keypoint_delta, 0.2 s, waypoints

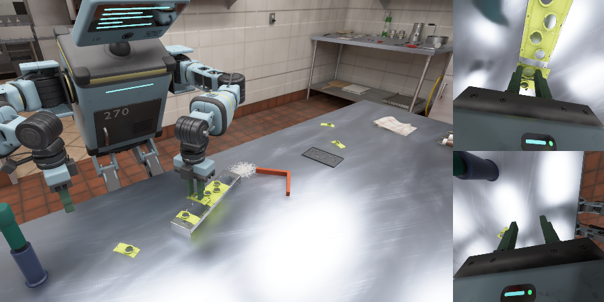R -419 469 555, 0 100 0, -59 0 80, 46. L -92 514 644, -1 100 -1, 86 0 -50, 25. Base. Camera 601, 0 49 87, 100 0 0

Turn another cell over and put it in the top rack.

R499500500501499500501499500 L500513498498501504506501498 B500501500
